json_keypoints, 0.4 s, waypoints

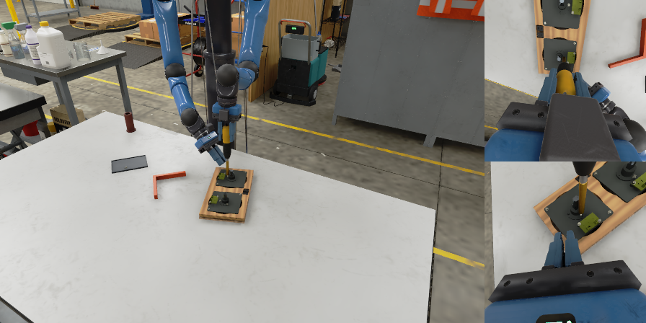R 565 105 60, 39 63 -67, 85 -53 0, 8. L 632 138 212, 14 -2 -99, -14 -99 0, 31. Base. Camera 1657 290 791, -83 -8 -55, -9 100 1
{"right": {"points": [517.7, 29.5, 140.1, 552.7, 112.9, 59.9, 576.8, 97.9, 59.9]}, "left": {"points": [615.6, 140.5, 331.2, 628.7, 113.1, 212.4, 635.9, 163.2, 212.4]}, "base": [0.0, 0.0, 0.000]}

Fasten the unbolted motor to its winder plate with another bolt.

{"right": {"points": [517.4, 29.6, 140.2, 552.1, 113.1, 60.1, 576.9, 97.8, 60.1]}, "left": {"points": [615.2, 141.6, 328.3, 630.5, 129.3, 209.5, 633.4, 149.1, 209.5]}, "base": [0.1, 0.0, 0.000]}
